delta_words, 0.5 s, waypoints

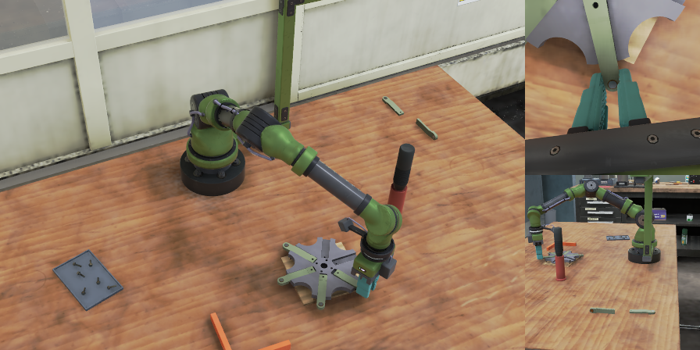R 261 1252 1000, -3 100 2, 61 0 79, 17. Camera 1290, 2 68 74, 100 -3 0

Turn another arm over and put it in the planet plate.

R left 4 down 7 away 2 tipaway 1 tipleft 1 close 9
